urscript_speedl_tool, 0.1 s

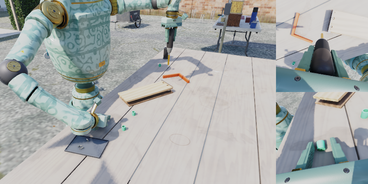R -162 558 776, 24 47 85, 96 0 -28, 36. L 186 285 1151, 0 100 0, -88 0 -48, 36. Base. Camera 577, 0 48 88, 100 0 0

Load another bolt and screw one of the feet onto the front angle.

speedl(in_tool([0.037, -0.006, -0.032, 0.00, 0.00, 0.00]), a=5) # right
rq_move(171) # right
speedl(in_tool([0.000, 0.000, 0.000, 0.00, 0.00, 0.00]), a=5) # left
rq_move(195) # left
set_base([0.000, 0.000, 0.00])
